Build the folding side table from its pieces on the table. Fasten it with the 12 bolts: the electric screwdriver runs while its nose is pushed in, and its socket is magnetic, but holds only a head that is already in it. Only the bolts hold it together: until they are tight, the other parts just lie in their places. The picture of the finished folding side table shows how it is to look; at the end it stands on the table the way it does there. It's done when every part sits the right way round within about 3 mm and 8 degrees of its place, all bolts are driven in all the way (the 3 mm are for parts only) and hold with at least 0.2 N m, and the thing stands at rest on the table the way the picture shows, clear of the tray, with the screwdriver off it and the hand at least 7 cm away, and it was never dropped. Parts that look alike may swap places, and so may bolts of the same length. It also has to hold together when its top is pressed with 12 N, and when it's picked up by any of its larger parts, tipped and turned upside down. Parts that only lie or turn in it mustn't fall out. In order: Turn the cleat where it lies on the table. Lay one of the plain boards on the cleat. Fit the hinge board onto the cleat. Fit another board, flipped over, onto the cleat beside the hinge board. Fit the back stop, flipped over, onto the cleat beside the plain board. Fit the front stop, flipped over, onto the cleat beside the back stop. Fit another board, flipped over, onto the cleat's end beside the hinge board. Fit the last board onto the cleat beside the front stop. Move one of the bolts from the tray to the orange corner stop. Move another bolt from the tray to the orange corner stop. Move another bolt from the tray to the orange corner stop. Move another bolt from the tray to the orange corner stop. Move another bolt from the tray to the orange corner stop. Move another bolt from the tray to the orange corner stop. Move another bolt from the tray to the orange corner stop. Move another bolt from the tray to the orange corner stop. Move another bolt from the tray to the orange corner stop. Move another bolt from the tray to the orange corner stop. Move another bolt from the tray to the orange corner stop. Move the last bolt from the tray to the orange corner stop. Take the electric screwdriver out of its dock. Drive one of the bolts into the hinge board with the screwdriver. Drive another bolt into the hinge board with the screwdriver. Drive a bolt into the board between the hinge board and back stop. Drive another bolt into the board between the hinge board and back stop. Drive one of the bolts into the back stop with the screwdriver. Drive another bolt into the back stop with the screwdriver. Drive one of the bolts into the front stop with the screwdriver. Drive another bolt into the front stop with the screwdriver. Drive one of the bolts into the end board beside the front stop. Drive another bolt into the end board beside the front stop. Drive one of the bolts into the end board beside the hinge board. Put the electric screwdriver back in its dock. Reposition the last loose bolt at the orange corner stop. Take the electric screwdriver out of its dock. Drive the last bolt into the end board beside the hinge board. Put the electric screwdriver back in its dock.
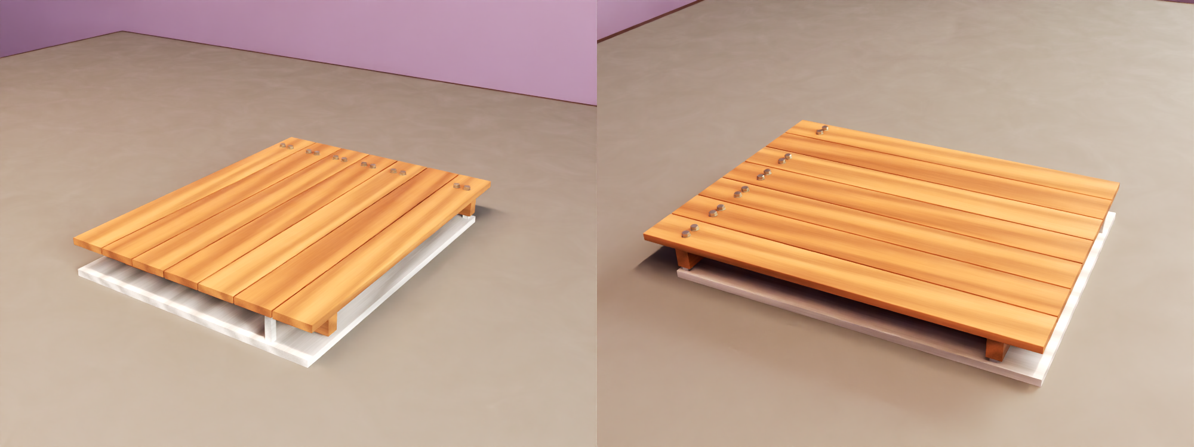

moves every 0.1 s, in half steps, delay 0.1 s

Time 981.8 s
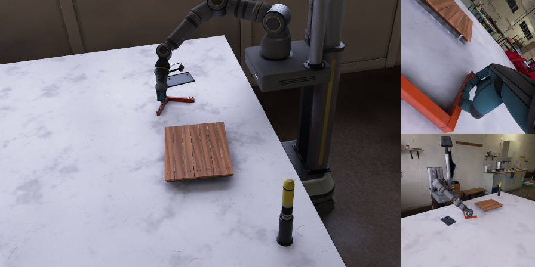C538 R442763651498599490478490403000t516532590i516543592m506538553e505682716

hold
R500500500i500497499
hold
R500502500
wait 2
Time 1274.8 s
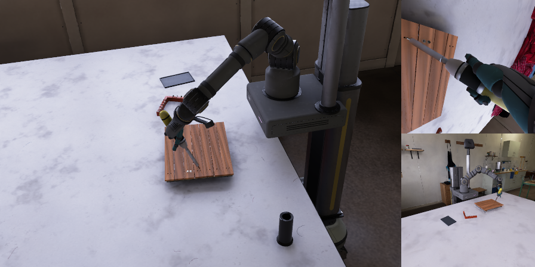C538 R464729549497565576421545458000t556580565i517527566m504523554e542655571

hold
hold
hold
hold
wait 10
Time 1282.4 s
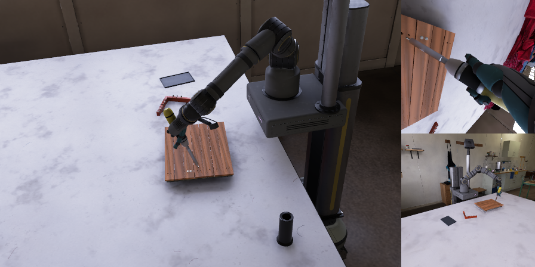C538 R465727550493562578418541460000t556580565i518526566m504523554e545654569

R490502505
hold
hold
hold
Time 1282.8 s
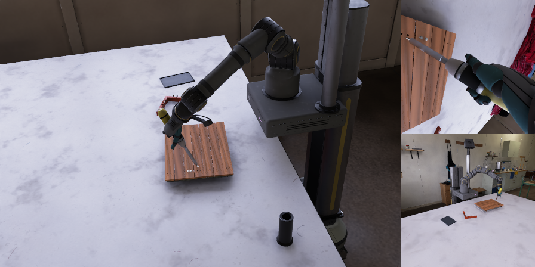C538 R463728550497565576420545459000t556580565i518526566m504523554e542655570

hold
hold
hold
hold
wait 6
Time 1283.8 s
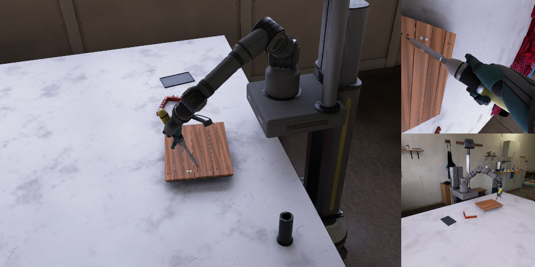C538 R463728550497565576420544459000t556580565i518526566m504523554e542655571

hold
hold
hold
hold
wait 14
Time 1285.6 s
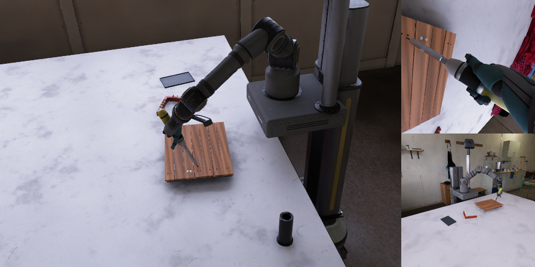C538 R463728550497565576420544459000t556580565i518526566m504523554e542655571

hold
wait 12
R506504500
R514510495
R516514495
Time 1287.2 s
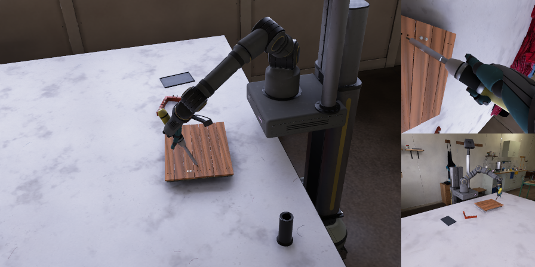C538 R463728550497565576420544459000t556580565i518526566m504523554e542655571

R514512495
R506508500498500498500
R502504502
R500502502
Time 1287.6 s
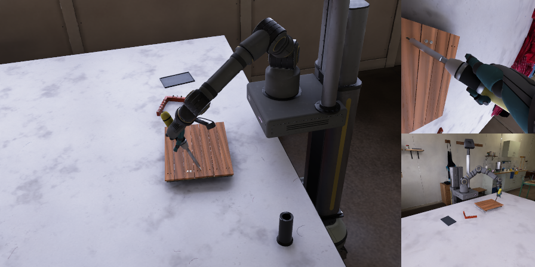C538 R465730549497565576420544459000t556580565i518526566m504523554e543655570

R498502502
R496500502
R494500502
R494500502
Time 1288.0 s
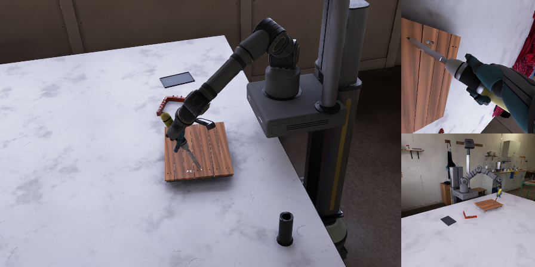C538 R465731550497565576421545459000t556580565i518526566m504523554e542655570

R494500502
hold
R496500502
R506494500503500510500
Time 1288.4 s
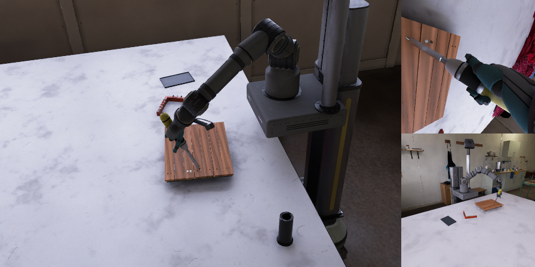C538 R464731550497565576421545459000t556580565i518526566m504523554e542655570

R522484493507500522500
R539476487512500533500
R549472483515500539500
R553474482515500541500
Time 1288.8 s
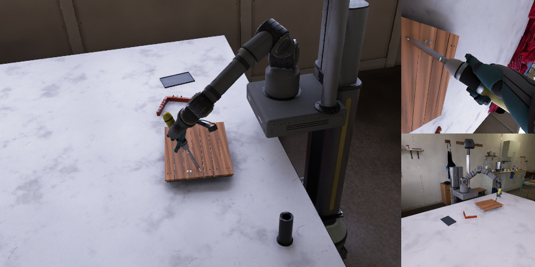C538 R467729549491561578416538460000t557580565i518526566m504523554e549655568

R555478482515500543500
R557482482515500543500
R557484482515498543500e582534474
R545488485512498533500
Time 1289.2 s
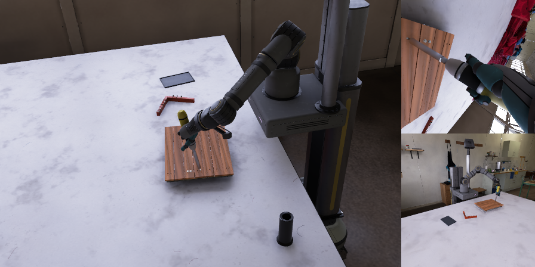C538 R474726546479553582410523463000t557580565i518526566m504523554e558656565

hold
R514496497503500510500
R504498500
hold
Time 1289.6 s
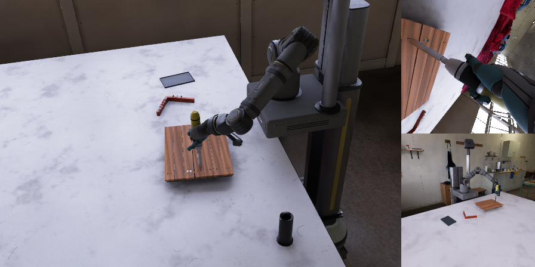C538 R480725544471545585408512463000t557580565i518526566m504523554e567660562

hold
hold
R498498502500500498500
hold
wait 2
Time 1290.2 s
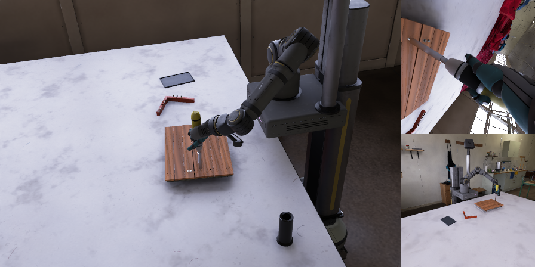C538 R480725544472544585408512463000t557580565i518526566m504523554e567660562

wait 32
R500498500
R500500500
hold
R500502502
R500502502
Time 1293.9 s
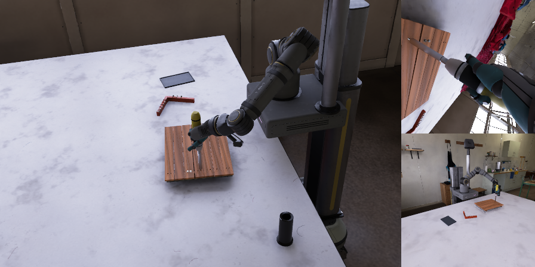C538 R480725544472544585408512463000t557580565i518526566m504523554e567661562

R498502502
R496500500
R494500500
R494500500
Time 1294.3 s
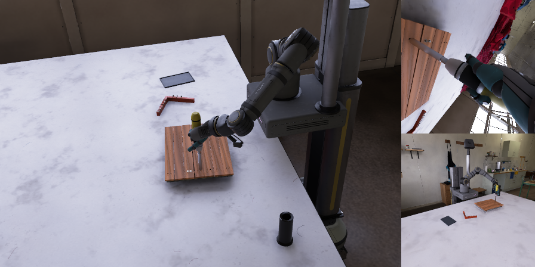C538 R480725544472544585408512463000t557580565i518526566m504523554e566661562

hold
R498500502
R500500504
R502500504
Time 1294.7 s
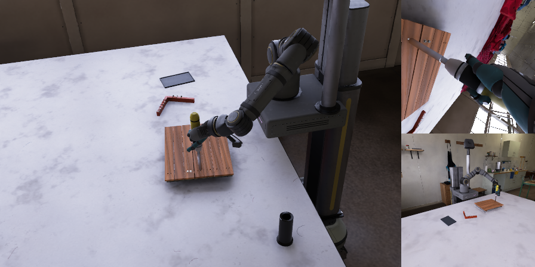C538 R479725544472544585408512463000t557580565i518526566m504523553e566661562

hold
R504498502i500499493
hold
R500498502
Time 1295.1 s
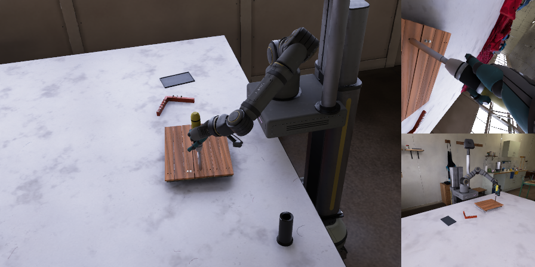C538 R480725544472545585408512463000t557580565i518526566m504523553e567661562

R496498500
hold
hold
hold
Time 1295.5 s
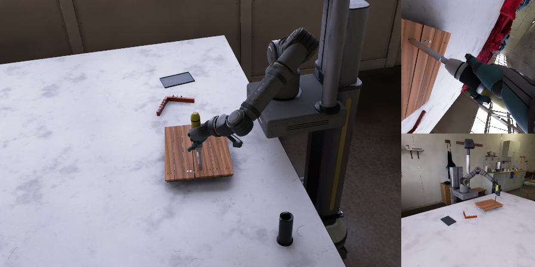C538 R479725544472544585408512463000t557580565i518526566m504523553e567661562

hold
hold
Re476484508
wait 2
R498500502
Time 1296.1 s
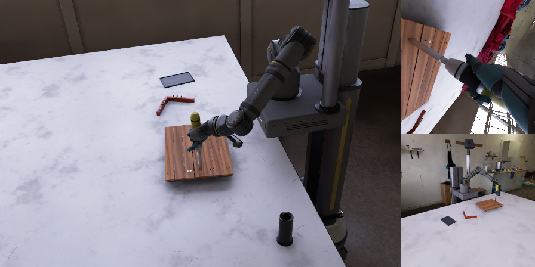C538 R479725544472544585408512463000t557580565i518526566m504523553e565659563

R500502502
R500504502
R500506502
hold
R498506502
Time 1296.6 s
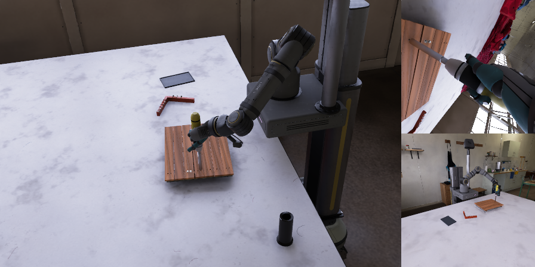C538 R480726544472545585408512463000t557580565i518526566m504523553e564659563

R498506502
hold
hold
hold
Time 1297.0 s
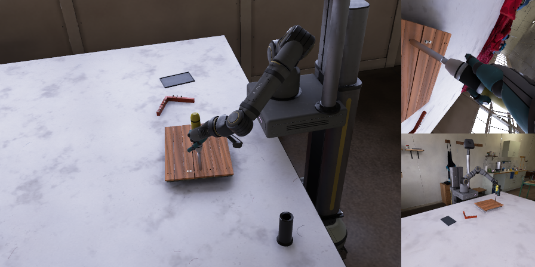C538 R479726544472545585408512463000t557580565i518526566m504523553e564659563

hold
R500506502
hold
hold
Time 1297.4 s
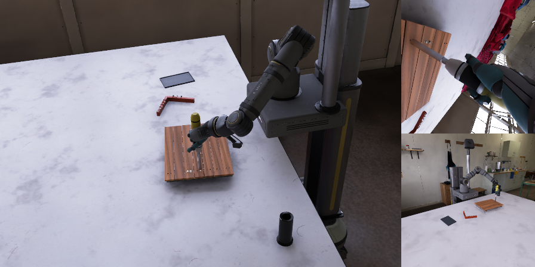C538 R479726544472545585408511463000t556580565i518526566m504523553e564659563

hold
hold
hold
hold
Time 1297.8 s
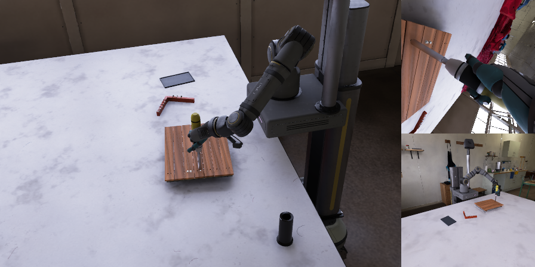C538 R479726544472545585408511463000t556580565i518526566m504523553e564659563

R498506502
hold
hold
hold
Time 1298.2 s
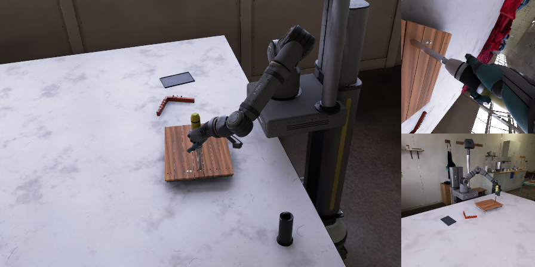C538 R479727544472545585408511463000t556580565i518526566m504523553e564659563

hold
hold
hold
R500506502
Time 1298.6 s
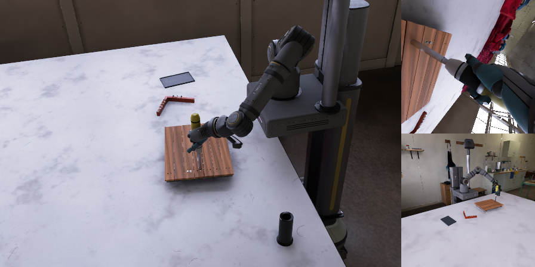C538 R479727544472545585408512463000t556580565i518526566m504523553e563659563

hold
hold
hold
hold
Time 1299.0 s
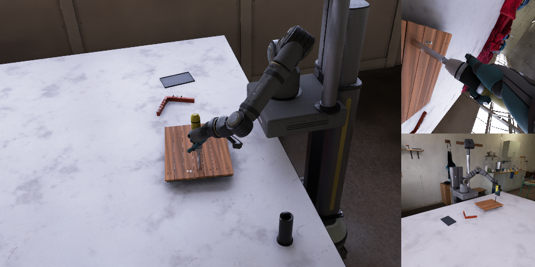C538 R479727544472545585408511463000t556580565i518526566m504523553e564659563

hold
hold
hold
R500506502
